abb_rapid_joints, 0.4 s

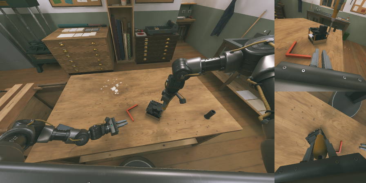R joints 102 24 -118 108 -64 3 124, 493 -182 273, 1 1 -100, -75 66 0, 34. L joints 41 45 -110 103 30 4 -137, 411 100 134, 45 -85 -26, -88 -47 0, 11. Torso joints 872. Base. Camera 129 3 805, 66 2 -75, 3 -100 0
T_ROB_R: MoveAbsJ [102.1,23.8,-118.4,108.3,-63.9,3.3,124.3], vmax, fine, tool0;
T_ROB_R: g_MoveTo 34.2;
T_ROB_L: MoveAbsJ [40.6,45.3,-110.5,102.7,29.7,4.1,-136.9], vmax, fine, tool0;
T_ROB_L: g_MoveTo 10.9;
Set_torso [871.7];
Set_base [0.0,0.0,0.0];

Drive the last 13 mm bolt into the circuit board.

T_ROB_R: MoveAbsJ [102.0,23.9,-118.5,108.3,-63.9,3.0,124.2], vmax, fine, tool0;
T_ROB_R: g_MoveTo 0.0;
